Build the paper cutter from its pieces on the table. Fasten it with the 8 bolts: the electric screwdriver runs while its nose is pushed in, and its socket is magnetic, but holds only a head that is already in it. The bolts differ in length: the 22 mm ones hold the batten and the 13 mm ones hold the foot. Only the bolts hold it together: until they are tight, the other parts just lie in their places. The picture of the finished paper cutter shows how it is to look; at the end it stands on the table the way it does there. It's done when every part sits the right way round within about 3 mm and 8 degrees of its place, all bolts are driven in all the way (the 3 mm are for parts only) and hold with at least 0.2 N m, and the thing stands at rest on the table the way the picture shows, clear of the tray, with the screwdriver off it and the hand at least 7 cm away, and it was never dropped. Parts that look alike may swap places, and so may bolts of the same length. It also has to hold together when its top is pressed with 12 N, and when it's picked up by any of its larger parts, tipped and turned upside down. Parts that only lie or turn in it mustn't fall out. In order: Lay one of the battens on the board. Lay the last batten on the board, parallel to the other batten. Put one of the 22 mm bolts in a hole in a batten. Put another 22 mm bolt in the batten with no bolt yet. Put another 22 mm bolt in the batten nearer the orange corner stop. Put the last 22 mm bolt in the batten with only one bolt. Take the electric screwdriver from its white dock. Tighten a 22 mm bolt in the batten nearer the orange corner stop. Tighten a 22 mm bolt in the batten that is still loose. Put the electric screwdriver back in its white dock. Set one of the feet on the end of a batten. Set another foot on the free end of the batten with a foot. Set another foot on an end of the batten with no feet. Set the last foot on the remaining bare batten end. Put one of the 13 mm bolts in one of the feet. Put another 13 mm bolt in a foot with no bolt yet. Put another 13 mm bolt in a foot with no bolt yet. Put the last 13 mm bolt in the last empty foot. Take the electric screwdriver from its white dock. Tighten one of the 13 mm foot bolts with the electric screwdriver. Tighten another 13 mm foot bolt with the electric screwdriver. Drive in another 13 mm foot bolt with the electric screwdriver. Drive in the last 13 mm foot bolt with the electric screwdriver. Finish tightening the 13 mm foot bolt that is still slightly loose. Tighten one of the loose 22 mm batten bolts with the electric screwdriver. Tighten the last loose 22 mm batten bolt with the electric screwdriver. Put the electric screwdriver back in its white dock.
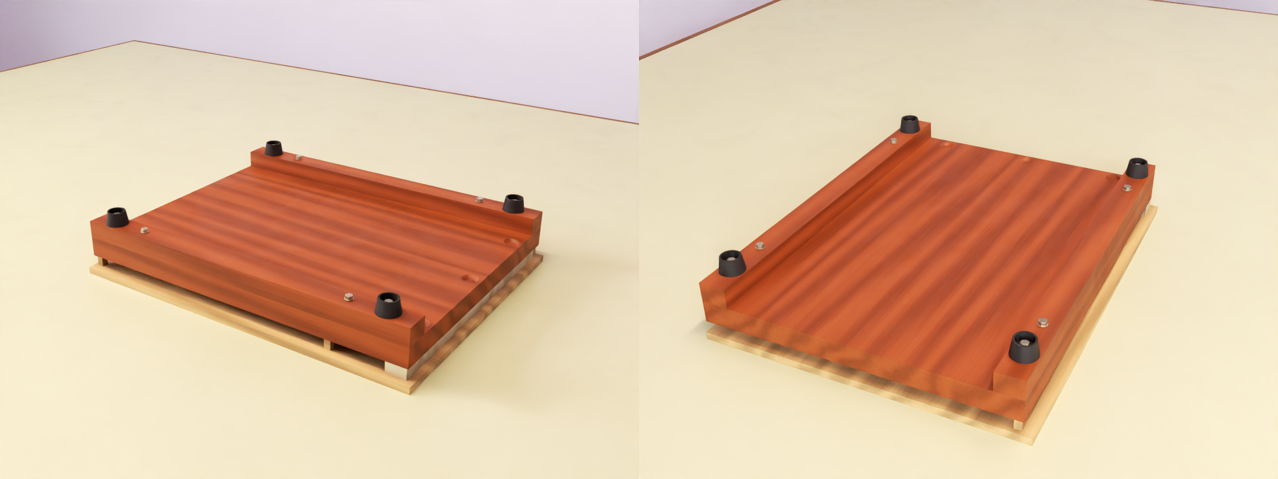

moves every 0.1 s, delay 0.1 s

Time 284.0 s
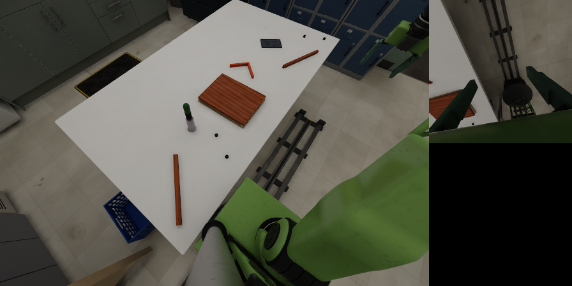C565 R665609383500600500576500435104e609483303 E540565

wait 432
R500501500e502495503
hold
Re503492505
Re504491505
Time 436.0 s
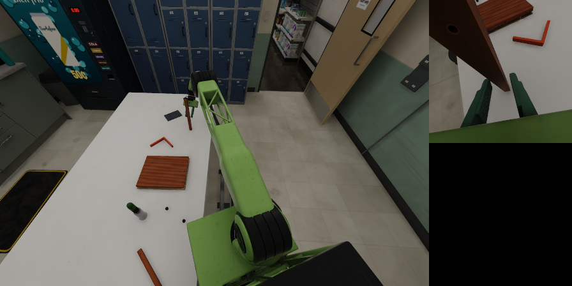C550 R449706490483570431403500523036e488602439 E481550

hold
hold
hold
hold
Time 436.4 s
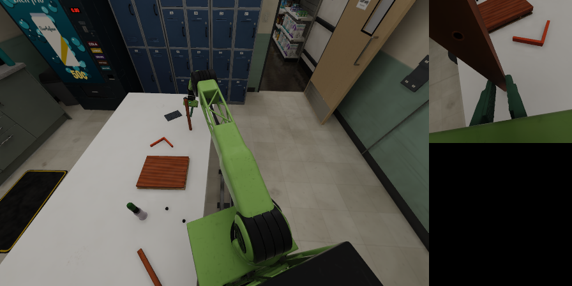C550 R449706490483571431403500523020e488601439 E481550

hold
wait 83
R500499500
R500496500
R498489497499502499500
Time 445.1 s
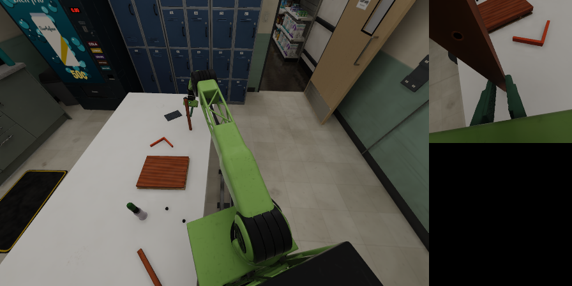C550 R449705490483571431403500523020e488601438 E481550

R495483493497506498500
R490482486493515497500
R486486476489526494500
R483489469484533491500
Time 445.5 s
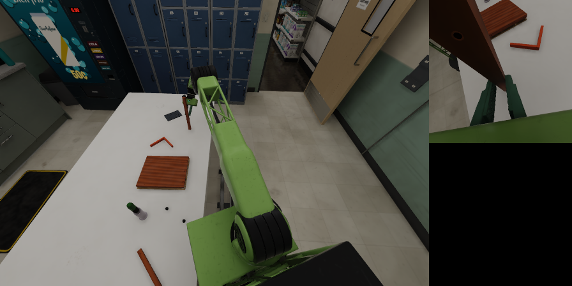C550 R445698483471565430411509545020e490591436 E481550

R481490466480536489500
R482493467477537488500
R484495468475537487500
R485497469473536486500
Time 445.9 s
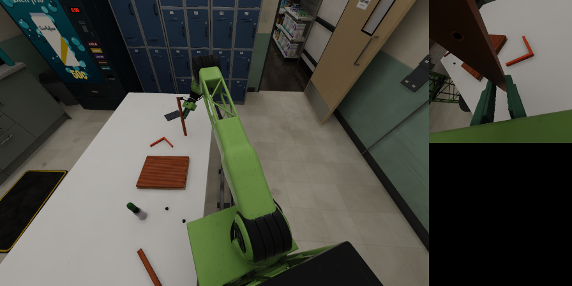C550 R436695469443550435451544576020e493579434 E481550

R485497469472535485500
R485499469471533485500
R485502471470532485500
R484504472469531484500
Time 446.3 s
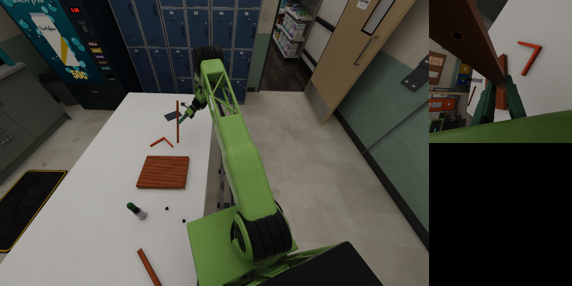C550 R430694457425540448497577564020e494570431 E481550

R485501472468530484500
R487501471468529484500
R487506471468529484500
R486509470468529484500
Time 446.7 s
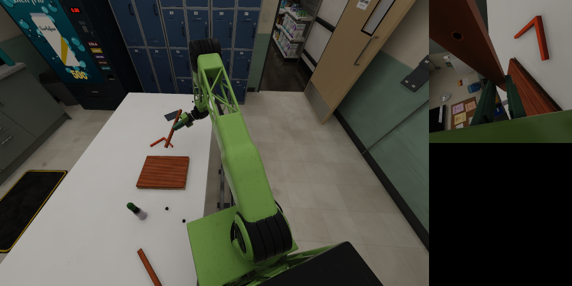C550 R424696444414538466537592511020e489562426 E481550

R488511469467528485500
R489512469467528485500
R489512470468528485500
R488514469469529485500
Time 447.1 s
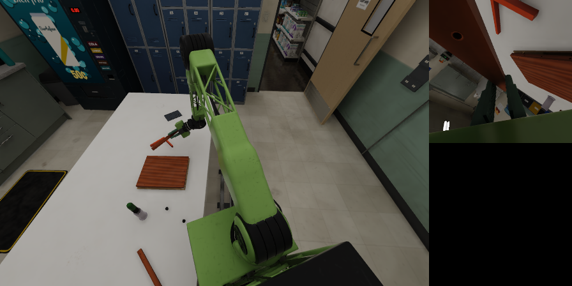C550 R418701431413546484547571448020e479557420 E481550

R489517467469530484500
R489520466469530485500
R490521467471530486500
R492522472475527487500
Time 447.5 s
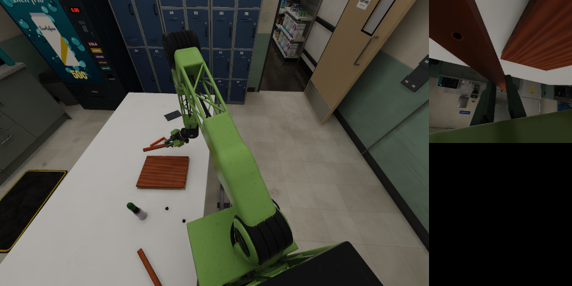C550 R413710414422563499518520404020e464555412 E481550

R494522478482521490500
R496520486489513494500
R497516494495505497500
R498510499
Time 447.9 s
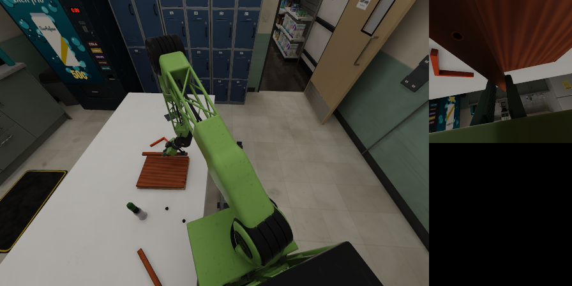C550 R410719408429571502497500400020e454559408 E481550

R499505501500500500500
hold
hold
hold
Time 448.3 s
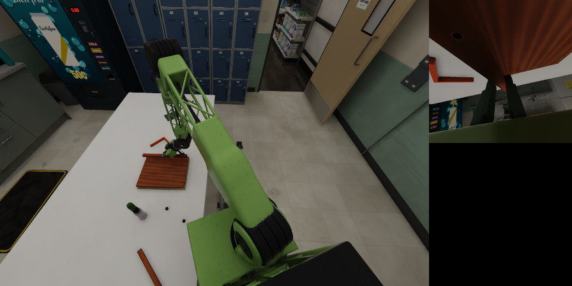C550 R410720408429571502497500400020e454560409 E481550

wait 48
R500501500
R500506503
R500511507
R501515510
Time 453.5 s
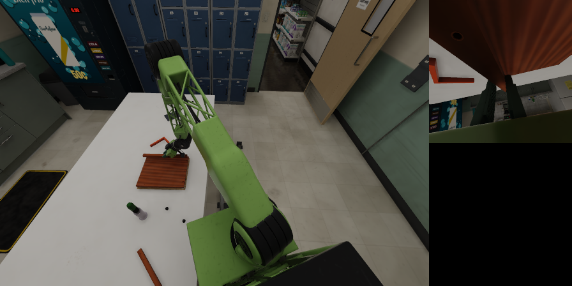C550 R410724410429571502497500400020e454562410 E481550

R502517512501500500500
R502515510
R501511505
R501508502
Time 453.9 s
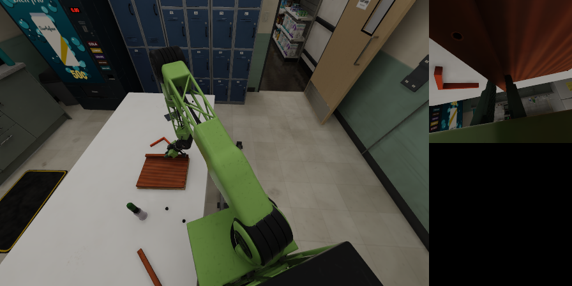C550 R411730413429571502497500400020e455569414 E481550

R500506501
R500504501
R499502500
R499502500
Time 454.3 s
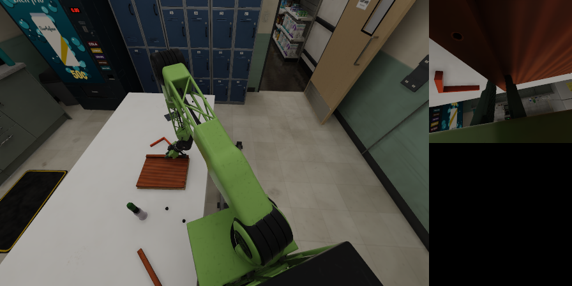C550 R411731413429571502497501400020e454571414 E481550

hold
R500503500
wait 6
R499502499
hold
hold
hold
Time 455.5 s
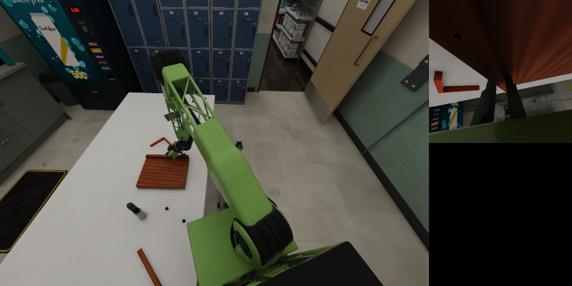C550 R411731413429570503497501400020e454571414 E481550

hold
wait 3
R500501500500500500515
R500501500500500500513
hold
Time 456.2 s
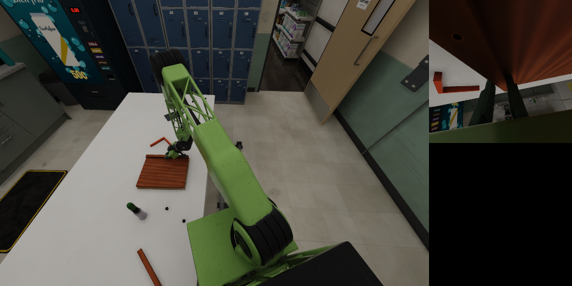C550 R411732413429570503497501400033e454571414 E481550

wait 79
R500498500
R500495500
R500489500
R499480500
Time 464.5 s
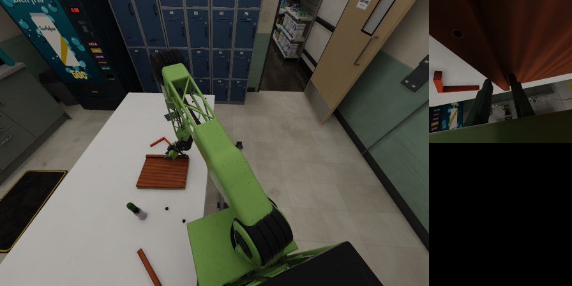C550 R411729413429570503497501400033e454569414 E481550

R499471500
R500463499
R500458500
R500457499
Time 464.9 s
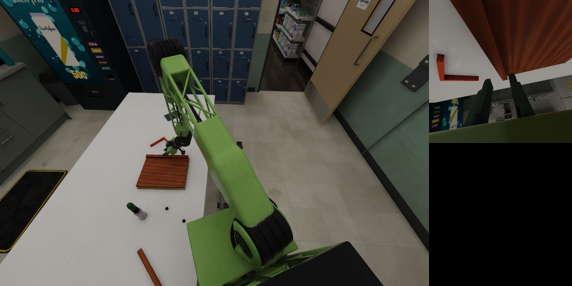C550 R410714413429570503497501400033e458553407 E481550

R500459499
R500459500
R501464500
R501475500
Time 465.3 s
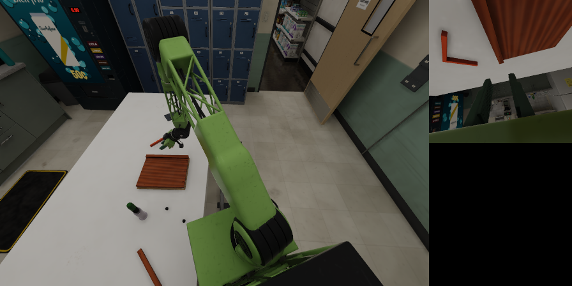C550 R410697413429570503497501400033e463536399 E481550

R500487501
R500495500
hold
hold
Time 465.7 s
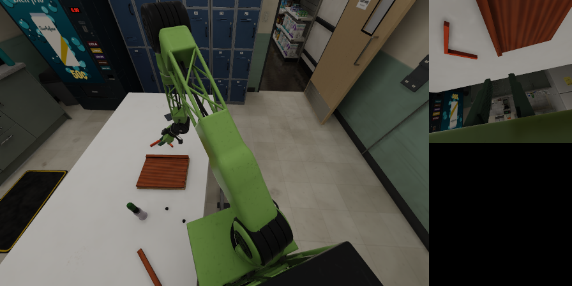C550 R411692413429570503497501400033e464533397 E481550

hold
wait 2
B497502505
B488505515
B477509529
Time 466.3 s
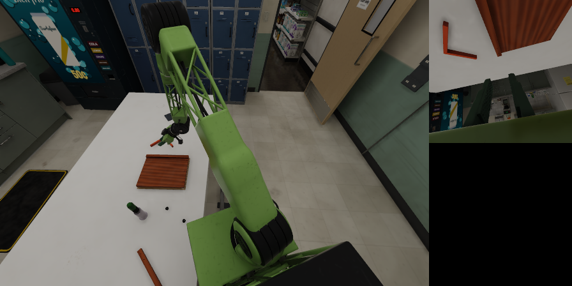C550 R411692413429570502497500400033e463533395 E481550

B467514542
B459519553
B454524562
B450529568
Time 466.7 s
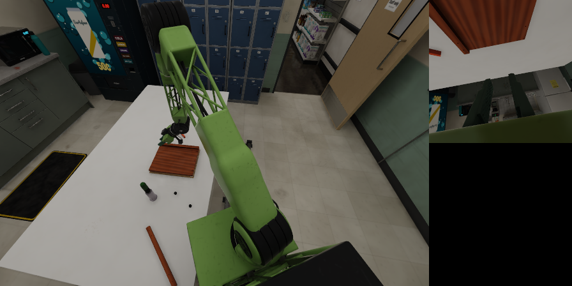C550 R411692413429570502497500400033e464533397 E481550

B449533571
B450536571
B454537569
B459536565
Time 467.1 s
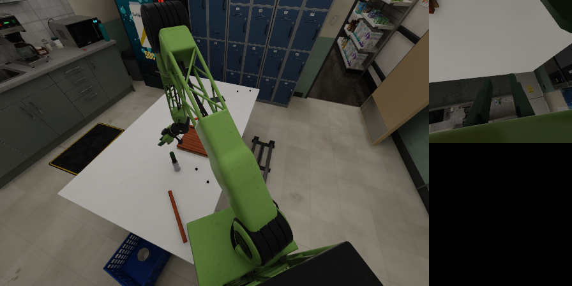C550 R411692413429571503497501400033e459533392 E481550

B466534558
B474530548
B482523536
B489514523
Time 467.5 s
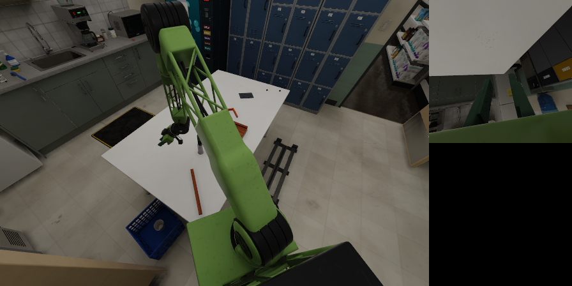C550 R411692413429571503497501400033e464533397 E481550

B495506510
hold
hold
hold
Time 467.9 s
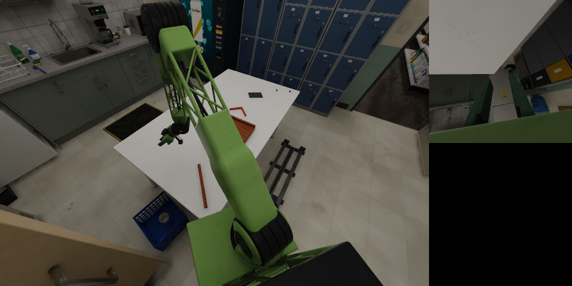C550 R411692413429570503497501400033e464533397 E481550

hold
hold
hold
hold
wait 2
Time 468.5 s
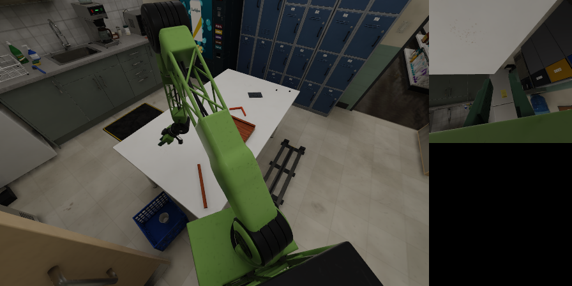C550 R411692413429570503497501400033e464533397 E481550

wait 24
R503500497500498499500
R510499491501493498500
R519500483502487497505
R529502474502479495500
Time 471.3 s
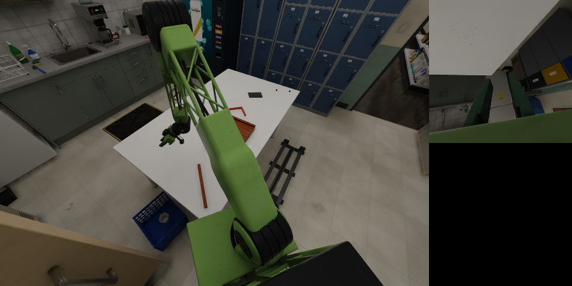C550 R417692407432573494512503401038e467532397 E481550

R536504468502474494500
R541506465502471493500
R543510465502469493500
R543513465502469494500
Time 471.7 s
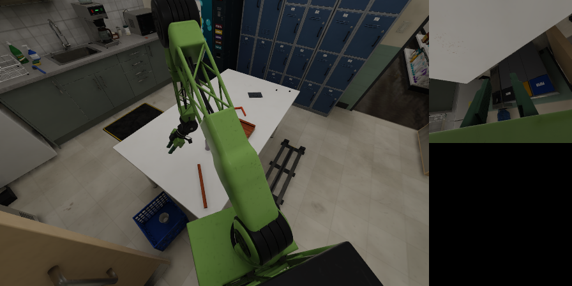C550 R435696392448580470554503416038e473530399 E481550

R543516464501469495500
R543518464501468495500
R543520465500468496500
R544521466499468497500
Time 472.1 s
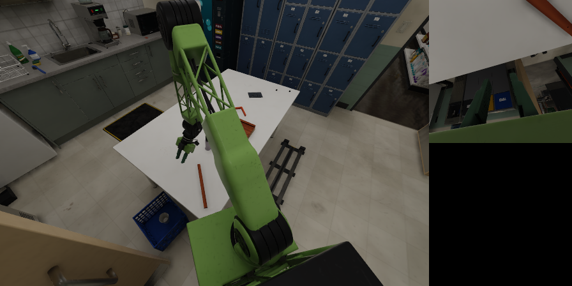C550 R454704376471583451587501450038e474535403 E481550

R544523468498468497500
R541525469497469498500
R538526469495469499500
R537527471494470500500
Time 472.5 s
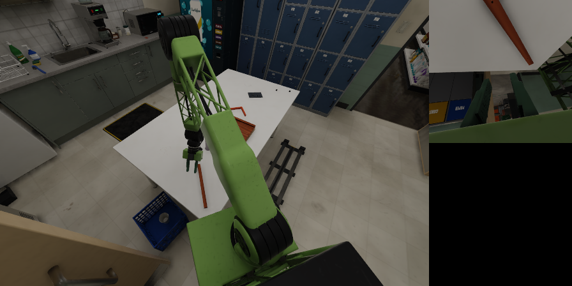C550 R471715362498580440600499495038e469547409 E481550

R532527476495475501500
R524527483496481501500
R514523489497488500500
R506517494
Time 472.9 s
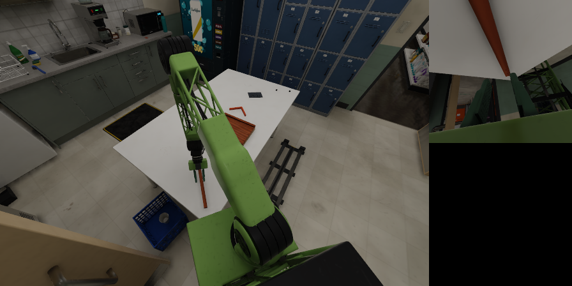C550 R480724356511576436598501518038e463562415 E481550

R503510498
R502505500
R500503501
hold
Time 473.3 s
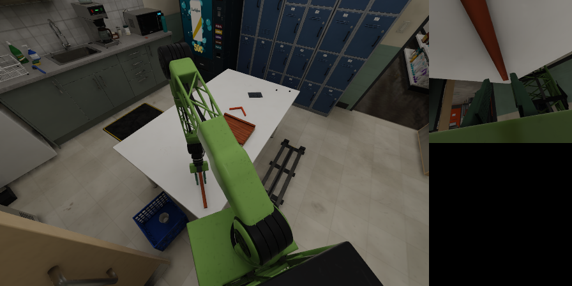C550 R481728356512576436598500519038e462566417 E481550

R500500500
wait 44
R500501501
R500506504
R500512506
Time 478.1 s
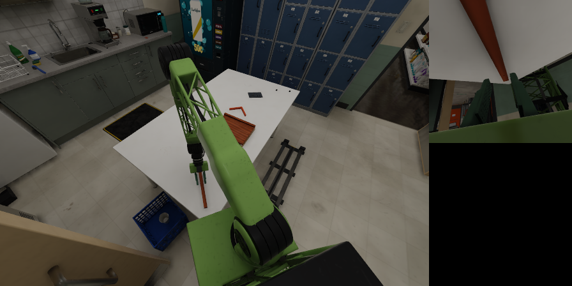C550 R481729356512576437598500519038e462567417 E481550

R500518507500499501500
R500521506
R500520504
R500516501
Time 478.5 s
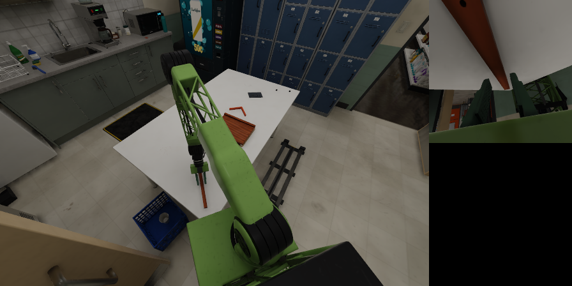C550 R481737359512576436598501520038e462576421 E481550

R500510500
R500505500
hold
hold
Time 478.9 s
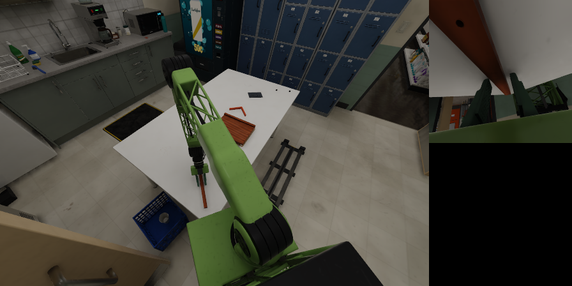C550 R481740359512576437598501520038e462579422 E481550

R500500500500500500462
hold
hold
hold
hold
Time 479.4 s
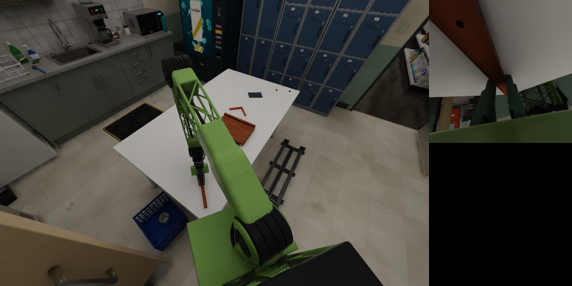C550 R481740359512576437598501520020e462579422 E481550

hold
hold
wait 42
R501497500
R501493499500501499500
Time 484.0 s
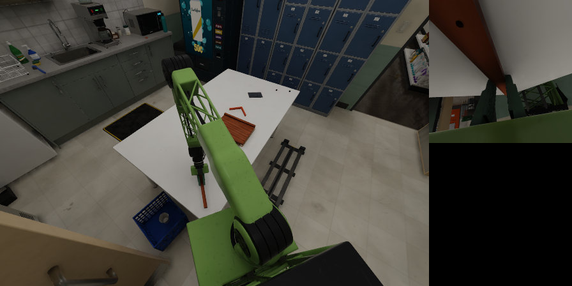C550 R481739359512576437598501519020e462578422 E481550

R498483496499504498500
R494472493497508495500
R490462485493516489500
R487457477489524483500
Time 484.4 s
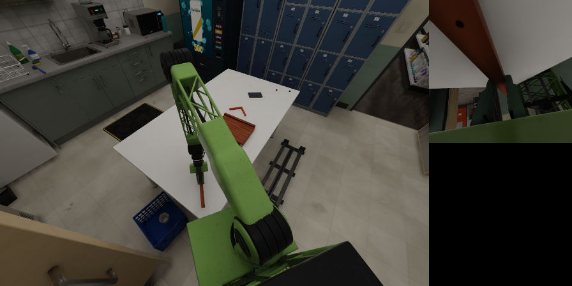C550 R478726354509570430599489501020e462569418 E481550

R483455474485529479500
R481455472482531476500
R479454472479530474500
R477453472477529472500
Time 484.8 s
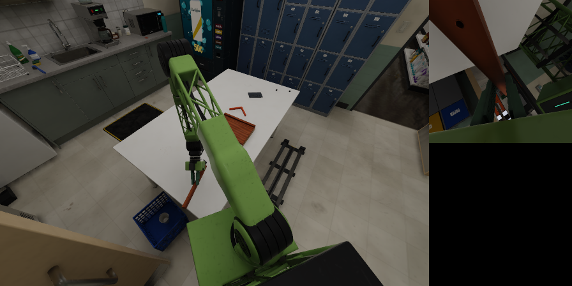C550 R469705341495548412579449468020e463561415 E481550

R476453474474527471500
R476454476472525471500
R478456478469521470500
R480458478467518469500
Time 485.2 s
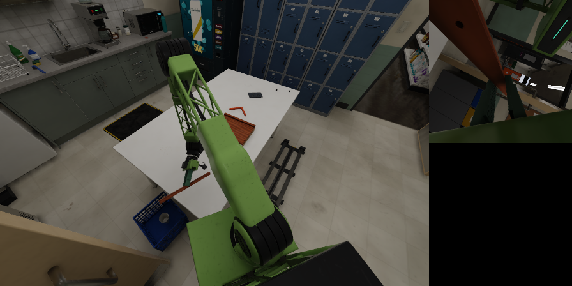C550 R459685331477514404535409479020e461563415 E481550

R480463480467514470500
R481468482468511472500
R485476486474508479500
R491485492482505486500
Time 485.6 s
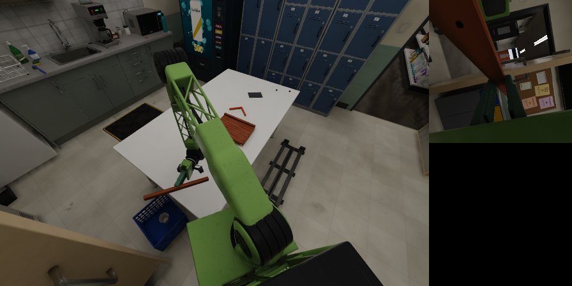C550 R452672324463485408498401517020e456572416 E481550

R496492496490502493500
hold
hold
hold
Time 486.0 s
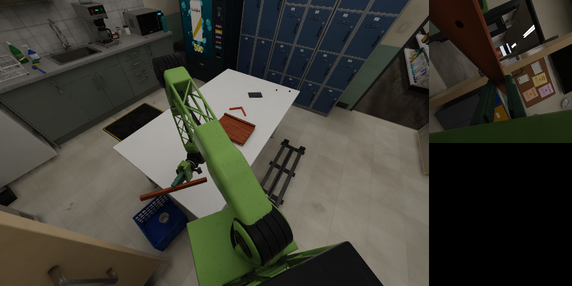C550 R451671323461481410495403523020e454575417 E481550

hold
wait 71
B502497496
B508489484
B516477467
